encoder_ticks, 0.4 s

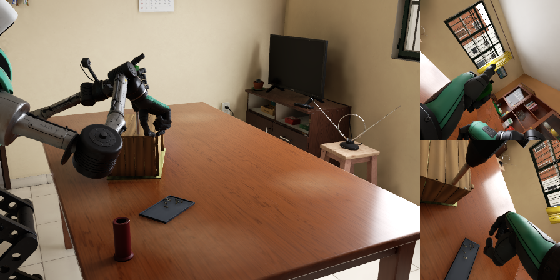R joints 69 23 -58 106 36 -97 28, 523 -35 193, 4 -29 -95, 89 45 -10, 0, tips 18 36 106, 18 58 108, 6 43 74, -10 40 66, -21 39 60. L joints 21 43 -22 127 -6 -11 144, 519 77 372, 30 -92 24, -92 -35 -16, 0, tips 67 -95 79, 21 -38 82, 6 -29 72, -11 -30 71, -29 -43 75. Torso joints 233. Base. Camera 156 -1243 582, 39 87 -30, 91 -41 0
2831,2315,1388,3254,2457,941,2368,0,18,36,106,18,58,108,6,43,74,-10,40,66,-21,39,60,2288,2538,1796,3493,1977,1917,3682,0,67,-95,79,21,-38,82,6,-29,72,-11,-30,71,-29,-43,75,233,0,0,2048

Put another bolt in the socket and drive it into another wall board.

2685,2432,1441,3278,2467,1142,2409,0,17,36,107,18,58,107,6,44,74,-10,40,66,-21,39,60,2276,2532,1799,3484,1971,1932,3678,0,64,-96,80,21,-37,80,5,-31,67,-11,-31,67,-29,-43,75,233,0,0,2048
